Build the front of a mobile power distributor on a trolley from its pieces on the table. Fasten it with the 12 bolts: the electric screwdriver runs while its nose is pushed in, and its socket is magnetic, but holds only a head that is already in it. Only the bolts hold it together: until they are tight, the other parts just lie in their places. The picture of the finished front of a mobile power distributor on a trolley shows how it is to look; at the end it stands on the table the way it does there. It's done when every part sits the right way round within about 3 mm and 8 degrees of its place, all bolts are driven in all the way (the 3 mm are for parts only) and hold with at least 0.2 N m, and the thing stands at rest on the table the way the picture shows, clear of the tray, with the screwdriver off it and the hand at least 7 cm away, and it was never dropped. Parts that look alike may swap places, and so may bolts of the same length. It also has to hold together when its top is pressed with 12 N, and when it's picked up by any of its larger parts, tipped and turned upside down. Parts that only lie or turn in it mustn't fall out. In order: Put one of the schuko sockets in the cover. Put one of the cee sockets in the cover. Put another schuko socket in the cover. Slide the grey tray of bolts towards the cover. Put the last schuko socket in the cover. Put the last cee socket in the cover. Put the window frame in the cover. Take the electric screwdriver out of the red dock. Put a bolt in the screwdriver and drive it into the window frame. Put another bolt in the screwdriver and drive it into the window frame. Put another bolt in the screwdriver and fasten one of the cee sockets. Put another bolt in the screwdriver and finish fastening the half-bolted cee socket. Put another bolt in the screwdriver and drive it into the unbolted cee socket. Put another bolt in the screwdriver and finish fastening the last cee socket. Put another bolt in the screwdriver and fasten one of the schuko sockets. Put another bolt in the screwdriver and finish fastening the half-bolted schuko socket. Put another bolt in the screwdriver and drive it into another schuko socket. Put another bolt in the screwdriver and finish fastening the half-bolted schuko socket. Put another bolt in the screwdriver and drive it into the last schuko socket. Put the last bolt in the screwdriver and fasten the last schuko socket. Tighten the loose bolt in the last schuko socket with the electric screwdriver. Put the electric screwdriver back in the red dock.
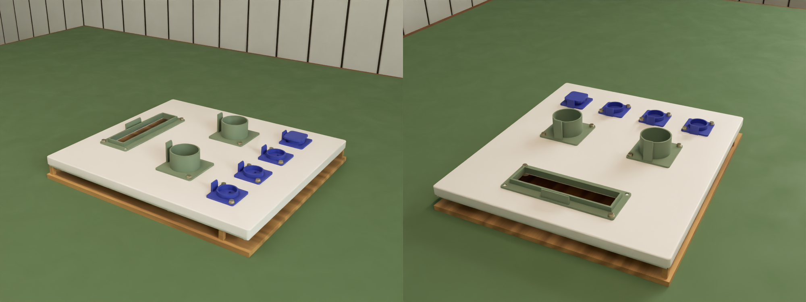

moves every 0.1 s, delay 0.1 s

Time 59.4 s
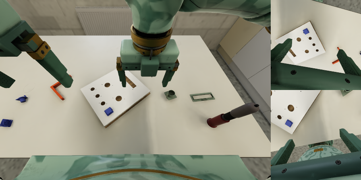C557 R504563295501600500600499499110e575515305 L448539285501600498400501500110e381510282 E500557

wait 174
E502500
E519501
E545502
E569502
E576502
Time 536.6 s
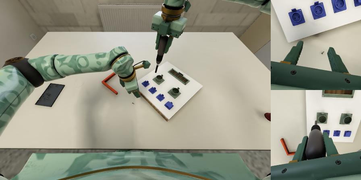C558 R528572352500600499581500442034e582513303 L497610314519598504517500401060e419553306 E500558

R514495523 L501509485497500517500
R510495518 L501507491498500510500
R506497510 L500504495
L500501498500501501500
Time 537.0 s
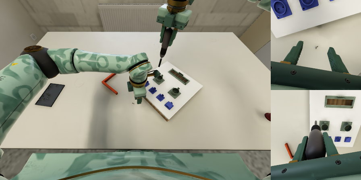C558 R533571360500600499581500442034e580513303 L497613309502600501517500401060e429550308 E500558

hold
hold
hold
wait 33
L500499499500499500460
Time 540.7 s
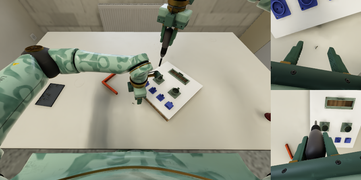C558 R533571360500600499581500442034e580513303 L497613309502600501516500401060e429550308 E500558

L500500499500493500460
L499500498500485500467
L499500498500476500500
L499500497500468500500e499514496
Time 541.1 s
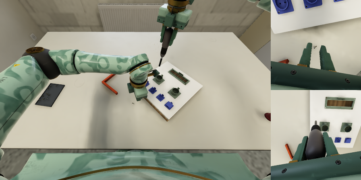C558 R533571360500600499581500442034e580513303 L497613308502600501537500407020e428552308 E500558

L499501496500463500500
L498501496500460500500
L498501496500458501500
L498501496500457501500e499507498
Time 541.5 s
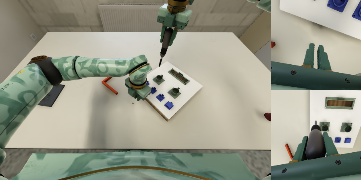C558 R533571360500600499581500442034e580513303 L499614306501600501583500444009e428559306 E500558

L499501496501458500500e499500500
L499501497501458500500e498500500
L499501496500457500500e499501499
L499501496500457500500e499501500
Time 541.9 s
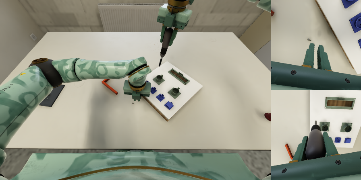C558 R533571360500600499581500442034e580513303 L501615304500600502600500504009e427559305 E500558

L498501496500458500500e499502499
L498501496500458500500e498501500
L499502497500460500500e499498500
L499504497500462500500
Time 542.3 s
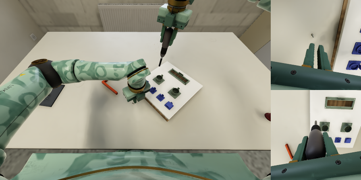C558 R533571360500600499581500442034e580513303 L503615305499600501579500562009e426559305 E500558

L499506497500469500500e499505498
L499510497500477500500e499503499
L499512499500486500500
L499512499500494500500
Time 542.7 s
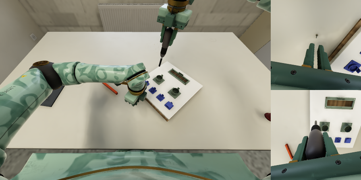C558 R533571360500600499581500442034e580513303 L503620306499600501552500586009e426562304 E500558

L499508499500498500500
L500503499
hold
hold
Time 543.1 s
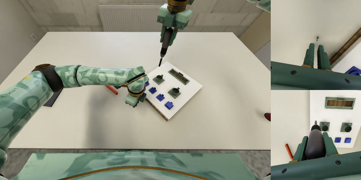C558 R533571360500600499581500442034e580513303 L503622306499600501550500587009e426563304 E500558

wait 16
L498502500500498500500
L497504501500497500500
L497506502500497500500e498499500
L497507502500497500500
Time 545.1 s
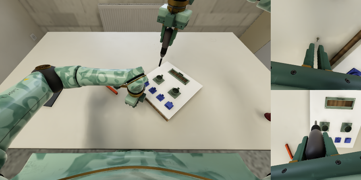C558 R533571360500600499581500442034e580513303 L502623306499600500548500588009e425564303 E500558

L497506501e498498501
L498505501
L499504500
L500503499
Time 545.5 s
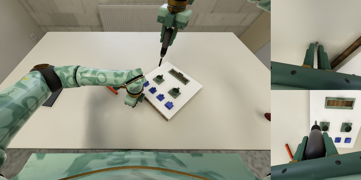C558 R533571360500600499581500442034e580513303 L501626307498600500546500589009e425563303 E500558

L500501499
hold
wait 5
L500500499500499500503
L500499499500499500503
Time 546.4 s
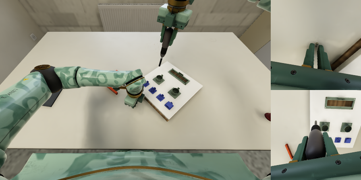C558 R533571360500600499581500442034e580513303 L501627307499600500546500589009e425564303 E500558

L500500500501500500495
hold
hold
hold
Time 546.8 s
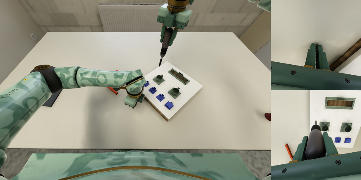C558 R533571360500600499581500442034e580513303 L501627307498600501545500589004e425564303 E500558

hold
hold
L499500500
hold
L498500500
L499500500500500500495
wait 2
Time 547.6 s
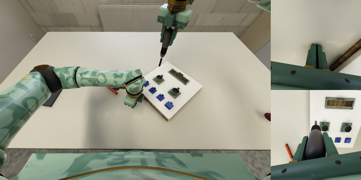C558 R533571360500600499581500442034e580513303 L501627307498600501545500589001e424564303 E500558

hold
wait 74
L499494499499504499500
L498486499499509497500
L497478499497516493500
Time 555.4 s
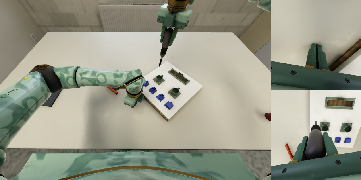C558 R533571360500600499581500442034e580513303 L500625307500600500549500587001e423562303 E500558

L496473500496524490500
L495471500496532486500
R499497499 L494471499497538483500
R496493496 L492472499498541480500
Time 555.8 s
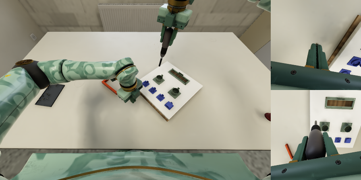C558 R533571360500600499581500442034e580513303 L498613305515599492579493561001e412557302 E500558

R492489492 L492473499500541479500
R486487486 L493478499503539477500
R481486480 L493483499504538476500
R473487473e497495499 L492488500506537474500
